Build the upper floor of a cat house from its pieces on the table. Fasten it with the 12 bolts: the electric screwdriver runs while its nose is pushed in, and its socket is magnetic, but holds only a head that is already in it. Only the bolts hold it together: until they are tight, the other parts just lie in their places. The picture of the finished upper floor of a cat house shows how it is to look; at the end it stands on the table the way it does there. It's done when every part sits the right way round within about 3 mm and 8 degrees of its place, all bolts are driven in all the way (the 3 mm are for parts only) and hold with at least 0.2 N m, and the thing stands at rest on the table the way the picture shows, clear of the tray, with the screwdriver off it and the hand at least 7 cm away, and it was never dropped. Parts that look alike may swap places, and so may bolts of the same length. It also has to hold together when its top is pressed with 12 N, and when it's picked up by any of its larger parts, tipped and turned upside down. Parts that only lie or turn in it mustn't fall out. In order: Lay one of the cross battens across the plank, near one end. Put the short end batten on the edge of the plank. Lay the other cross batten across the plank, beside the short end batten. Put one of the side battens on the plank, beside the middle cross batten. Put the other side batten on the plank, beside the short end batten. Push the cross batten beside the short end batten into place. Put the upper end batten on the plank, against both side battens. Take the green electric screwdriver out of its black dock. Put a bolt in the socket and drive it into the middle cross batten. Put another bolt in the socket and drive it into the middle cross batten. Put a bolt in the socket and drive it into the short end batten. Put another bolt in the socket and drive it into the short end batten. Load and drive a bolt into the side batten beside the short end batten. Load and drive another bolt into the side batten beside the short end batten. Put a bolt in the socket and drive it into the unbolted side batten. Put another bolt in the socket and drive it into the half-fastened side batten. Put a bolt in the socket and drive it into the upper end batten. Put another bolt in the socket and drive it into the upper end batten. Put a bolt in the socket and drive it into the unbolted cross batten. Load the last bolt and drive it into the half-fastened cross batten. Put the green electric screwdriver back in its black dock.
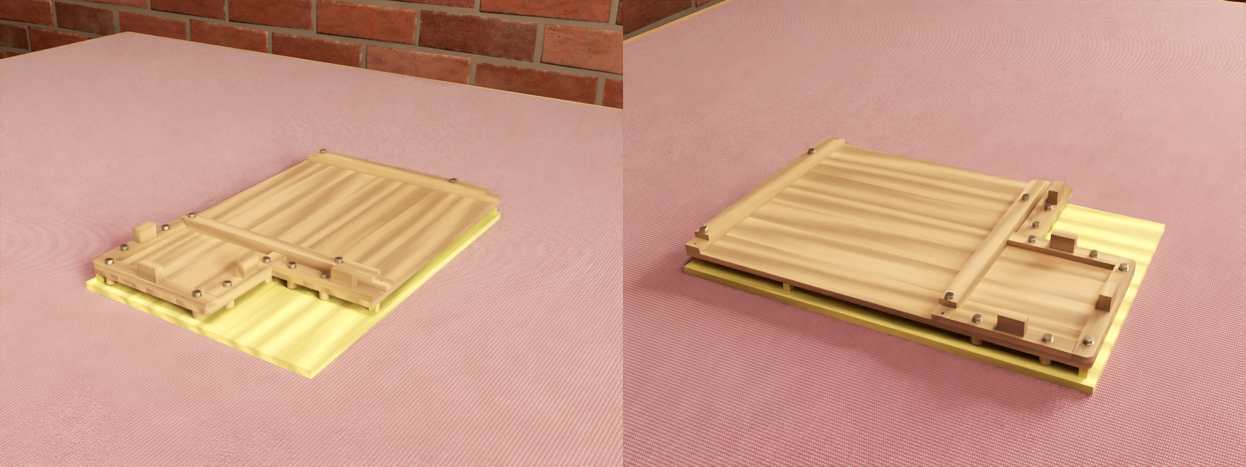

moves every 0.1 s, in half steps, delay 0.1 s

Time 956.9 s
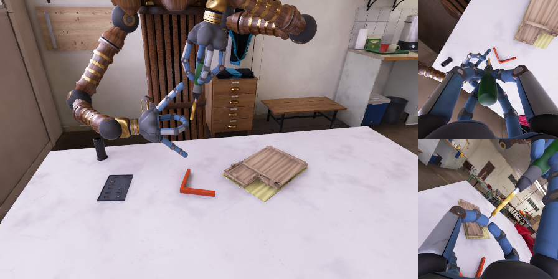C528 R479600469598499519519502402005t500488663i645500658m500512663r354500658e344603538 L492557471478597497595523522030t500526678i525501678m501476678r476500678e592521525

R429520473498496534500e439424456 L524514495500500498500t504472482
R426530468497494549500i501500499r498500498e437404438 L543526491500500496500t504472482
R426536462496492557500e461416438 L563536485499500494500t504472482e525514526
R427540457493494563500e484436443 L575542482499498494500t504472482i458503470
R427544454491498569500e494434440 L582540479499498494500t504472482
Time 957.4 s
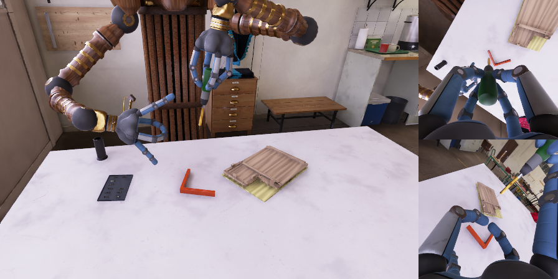C528 R458608461591534523522507403005t500488663i644500659m500512663r356500660e330585528 L501563468481598497596519522030t500526678i525501678m501476678r476500678e596523529

R426546452492500571500 L582538477499500492500t504472482
R427544455489502570500 L580542475499500492500t504472482
R427542457487504566500 L580546475499500492500t504472482e518514522
R428538461485504564500 L580546479499500492500t504472482
R428538463485506564500e518408440 L580546481501498492500t504472482
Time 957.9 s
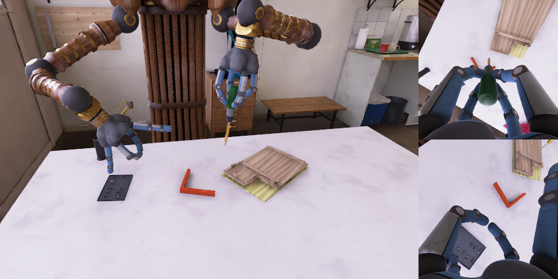C528 R436623448553583517515510402005t500488663i645500659m500512663r356500660e326562511 L524576461487599497597513522030t500526678i525501678m501476678r476500678e603528537

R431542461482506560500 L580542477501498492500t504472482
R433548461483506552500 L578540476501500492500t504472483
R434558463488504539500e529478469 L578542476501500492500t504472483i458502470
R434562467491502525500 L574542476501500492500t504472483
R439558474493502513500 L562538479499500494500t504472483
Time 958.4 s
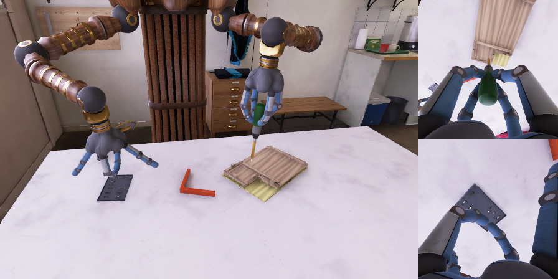C528 R417635437509600504507503400005t500488663i645500659m500512663r356500660e332545499 L544588455493600499597507523029t500526678i525501678m501476678r476500678e607532542

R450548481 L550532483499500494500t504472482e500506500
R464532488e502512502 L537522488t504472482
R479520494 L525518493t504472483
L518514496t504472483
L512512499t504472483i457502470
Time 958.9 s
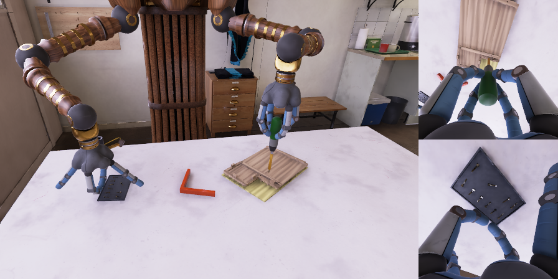C528 R403649430501600500506500400005t500488663i645500659m500512663r356500660e331548501 L560598449498600500597502523029t500526678i525501678m501476678r476500678e607534544

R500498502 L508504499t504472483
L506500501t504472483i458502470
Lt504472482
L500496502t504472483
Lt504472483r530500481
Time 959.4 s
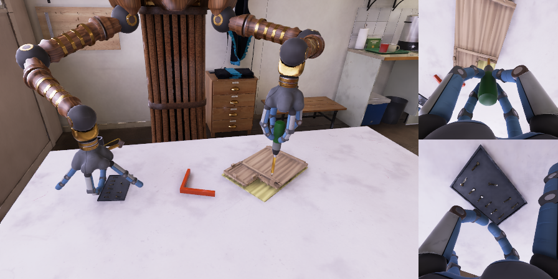C528 R403649430501600500506500400005t500488663i645500659m500512663r356500660e331548501 L562601448498600499597502523029t500526678i525501678m501476678r476500678e608535544

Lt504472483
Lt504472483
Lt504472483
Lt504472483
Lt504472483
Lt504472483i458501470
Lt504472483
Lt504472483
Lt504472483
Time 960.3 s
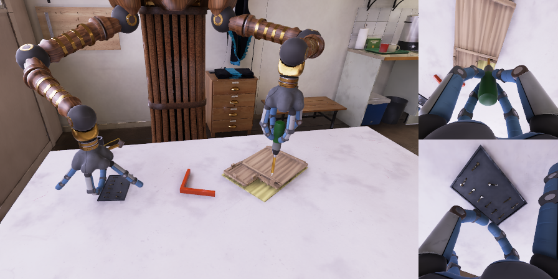C528 R403649430501600500506500400005t500488663i645500659m500512663r356500660e331548501 L562601448498600499597502523029t500526678i525501678m501476678r476500678e608535544

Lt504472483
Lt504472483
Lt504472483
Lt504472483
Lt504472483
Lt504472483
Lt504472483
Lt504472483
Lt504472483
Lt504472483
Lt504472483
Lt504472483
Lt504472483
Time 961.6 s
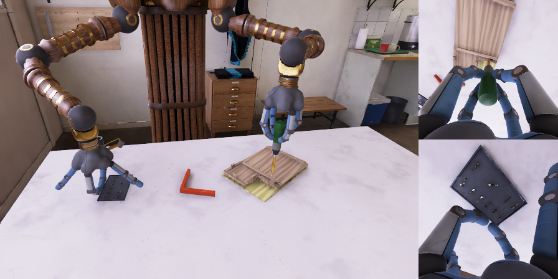C528 R403649430501600500506500400005t500488663i645500659m500512663r356500660e331548501 L562601448498600499597502523029t500526678i525501678m501476678r476500678e608535544

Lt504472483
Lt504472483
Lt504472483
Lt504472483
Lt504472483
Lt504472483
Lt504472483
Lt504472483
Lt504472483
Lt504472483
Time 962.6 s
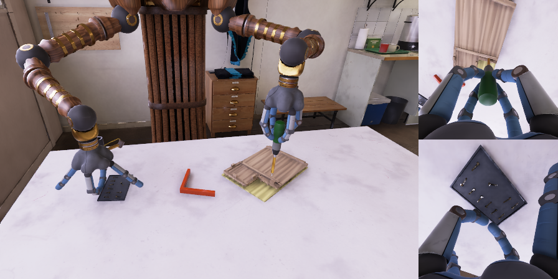C528 R403649430501600500506500400005t500488663i645500659m500512663r356500660e331548501 L562601448498600499597502523029t500526678i525501678m501476678r476500678e608535544

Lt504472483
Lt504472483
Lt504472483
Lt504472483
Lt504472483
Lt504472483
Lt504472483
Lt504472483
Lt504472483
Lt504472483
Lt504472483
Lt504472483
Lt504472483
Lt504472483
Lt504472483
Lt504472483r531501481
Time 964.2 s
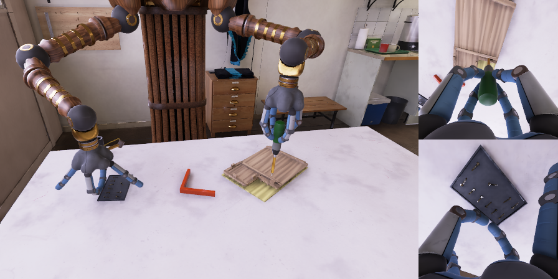C528 R403649430501600500506500400005t500488663i645500659m500512663r356500660e331548501 L562601448498600499597502523029t500526678i525501678m501476678r476500678e608535544

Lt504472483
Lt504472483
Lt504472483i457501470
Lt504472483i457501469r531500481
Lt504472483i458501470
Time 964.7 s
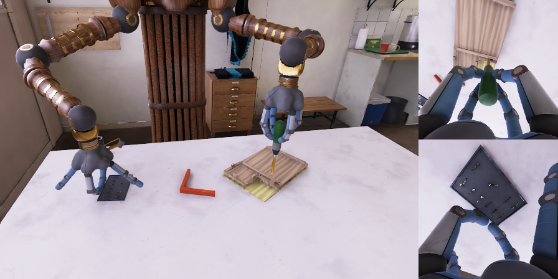C528 R403649430501600500506500400005t500488663i645500659m500512663r356500660e331548501 L562601448498600499597502523029t500526678i525501678m500476678r476501678e608535544

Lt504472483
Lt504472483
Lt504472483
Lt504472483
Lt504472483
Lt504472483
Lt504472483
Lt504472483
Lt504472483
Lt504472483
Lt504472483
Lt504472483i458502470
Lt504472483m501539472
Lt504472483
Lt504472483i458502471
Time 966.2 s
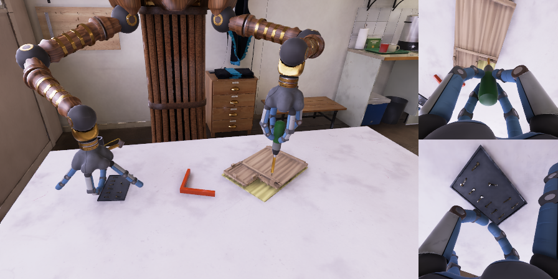C528 R403649430501600500506500400005t500488663i645500659m500512663r356500660e331548501 L562601448498600499597502523029t500526678i525500678m500476678r476501678e608535544

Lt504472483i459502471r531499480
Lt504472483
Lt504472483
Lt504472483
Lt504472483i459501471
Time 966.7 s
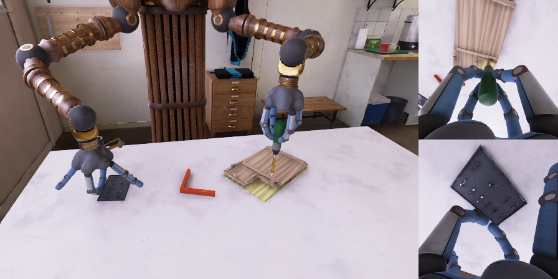C528 R403649430501600500506500400005t500488663i645500659m500512663r356500660e331548501 L562601448498600499597502523029t500526678i525501678m501476678r476500678e608535544

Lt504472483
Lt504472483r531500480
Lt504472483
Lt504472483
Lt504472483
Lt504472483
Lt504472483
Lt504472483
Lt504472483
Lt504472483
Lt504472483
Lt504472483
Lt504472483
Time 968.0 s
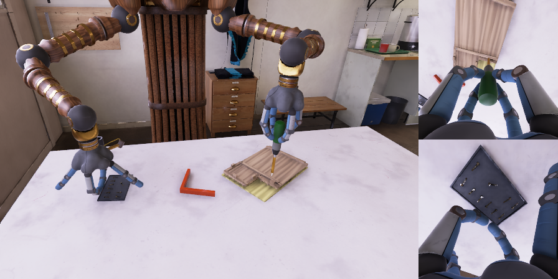C528 R403649430501600500506500400005t500488663i645500659m500512663r356500660e331548501 L562601448498600499597502523029t500526678i525501678m501476678r476500678e608535544

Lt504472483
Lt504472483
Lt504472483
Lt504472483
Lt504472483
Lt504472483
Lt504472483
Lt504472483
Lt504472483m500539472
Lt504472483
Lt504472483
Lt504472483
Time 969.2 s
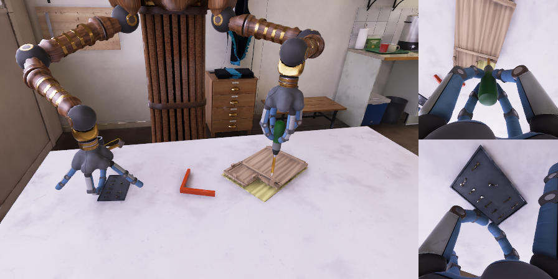C528 R403649430501600500506500400005t500488663i645500659m500512663r356500660e331548501 L562601448498600499597502523029t500526678i525501678m500476678r476500678e608535544

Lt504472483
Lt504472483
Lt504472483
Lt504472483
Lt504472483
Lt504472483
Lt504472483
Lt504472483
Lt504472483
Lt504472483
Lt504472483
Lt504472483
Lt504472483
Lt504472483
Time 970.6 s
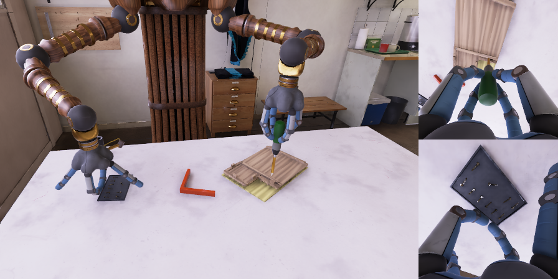C528 R403649430501600500506500400005t500488663i645500659m500512663r356500660e331548501 L562601448498600499597502523029t500526678i525501678m500476678r476500678e608535544

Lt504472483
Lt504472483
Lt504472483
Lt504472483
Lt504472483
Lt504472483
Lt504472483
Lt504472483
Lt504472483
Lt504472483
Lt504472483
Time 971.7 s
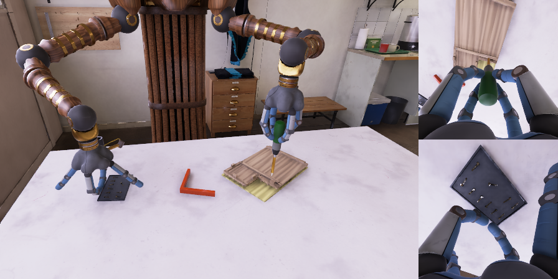C528 R403649430501600500506500400005t500488663i645500659m500512663r356500660e331548501 L562601448498600499597502523029t500526678i525501678m500476678r476500678e608535544

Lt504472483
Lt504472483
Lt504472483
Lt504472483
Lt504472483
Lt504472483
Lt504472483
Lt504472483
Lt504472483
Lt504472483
